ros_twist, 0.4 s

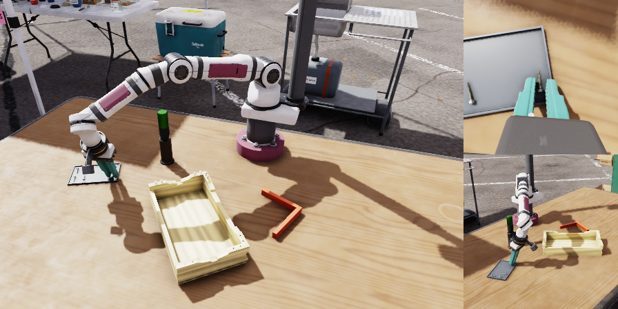R 319 -399 21, -36 -7 -93, -19 98 0, 12. Camera 1044 201 688, -79 -23 -56, -29 96 2

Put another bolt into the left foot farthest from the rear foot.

twist: {linear: {x: 0.002, y: -0.018, z: -0.001}, angular: {x: 0.00, y: 0.00, z: 0.00}}
gripper: {position: 0.012}
